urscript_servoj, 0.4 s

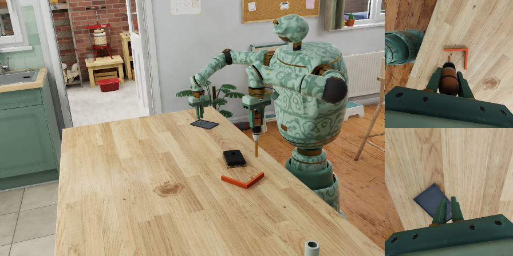R joints 103 68 -109 103 113 -87 141, 475 -381 838, 0 1 -100, 99 16 0, 13. L joints 117 59 -93 117 142 -117 22, 445 264 1013, 0 -2 -100, 97 25 0, 35. Torso joints 257. Base. Camera 1096 1550 1566, -26 -89 -37, -95 31 -6
servoj([1.8010, 1.1784, -1.8985, 1.7939, 1.9687, -1.5143, 2.4675]) # right
rq_move(225) # right
servoj([2.0412, 1.0338, -1.6153, 2.0370, 2.4734, -2.0413, 0.3798]) # left
rq_move(174) # left
set_torso([0.257])
set_base([0.000, 0.000, 0.0000])

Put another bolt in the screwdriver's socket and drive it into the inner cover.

servoj([1.7432, 1.2540, -1.8845, 1.6048, 1.9782, -1.4648, 2.4009]) # right
servoj([2.0433, 1.0331, -1.6155, 2.0357, 2.4762, -2.0435, 0.3805]) # left
rq_move(254) # left
set_base([0.000, 0.000, -0.0001])
